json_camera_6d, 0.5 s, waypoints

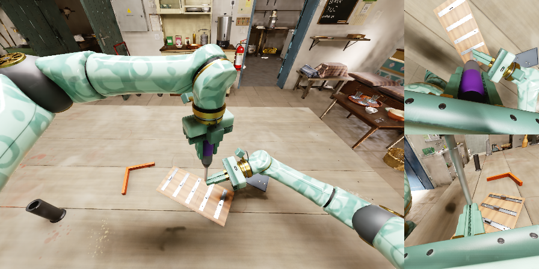R 25 172 497, -95 32 -2, -24 -66 71, 2. L 14 49 379, 0 74 68, 91 -28 30, 33. Base. Camera 1342, 0 -73 -68
{"right": {"position": [0.025, 0.172, 0.497], "rotation": [-0.220, -0.677, -0.702, -0.239, -0.660, 0.712], "gripper": 0.002}, "left": {"position": [0.014, 0.049, 0.379], "rotation": [-0.410, -0.617, 0.671, 0.912, -0.276, 0.304], "gripper": 0.033}, "base": [0.000, 0.000, 0.000]}

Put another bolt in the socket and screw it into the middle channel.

{"right": {"position": [0.023, 0.171, 0.495], "rotation": [-0.001, -0.733, -0.681, -0.241, -0.660, 0.711], "gripper": 0.004}, "left": {"position": [0.014, 0.050, 0.381], "rotation": [-0.410, -0.616, 0.673, 0.912, -0.281, 0.298], "gripper": 0.023}, "base": [0.000, 0.000, 0.000]}
